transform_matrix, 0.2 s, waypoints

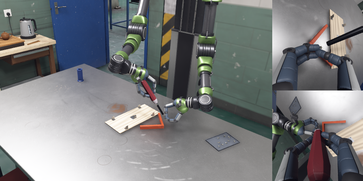R 499 150 205, -27 46 -85, 65 -56 -51, 19, tips 0 -18 145, 12 18 146, -12 18 146. L 451 224 53, 56 -48 -67, -14 -86 50, 0, tips 0 3 128, 12 -4 130, -12 -4 131. Base. Camera 1447 882 836, -67 -59 -46, -67 75 2
right matrix: 0.716 0.646 -0.266 0.499 0.682 -0.565 0.464 0.150 0.149 -0.513 -0.845 0.205; gripper: 0.019; thumb: 0.000 -0.018 0.145; index: 0.012 0.018 0.146; middle: -0.012 0.018 0.146
left matrix: 0.815 -0.138 0.563 0.451 0.188 -0.855 -0.483 0.224 0.548 0.499 -0.671 0.053; gripper: 0.000; thumb: 0.000 0.003 0.128; index: 0.012 -0.004 0.130; middle: -0.012 -0.004 0.131
base: 0.000 0.000 0.000

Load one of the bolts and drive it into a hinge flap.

right matrix: 0.719 0.644 -0.263 0.499 0.678 -0.564 0.471 0.150 0.155 -0.517 -0.842 0.205; gripper: 0.005; thumb: 0.000 0.000 0.137; index: 0.012 0.002 0.139; middle: -0.012 0.002 0.139
left matrix: 0.812 -0.133 0.568 0.453 0.201 -0.851 -0.486 0.222 0.548 0.508 -0.664 0.055; thumb: 0.000 0.002 0.127; index: 0.012 -0.002 0.129; middle: -0.012 0.000 0.129
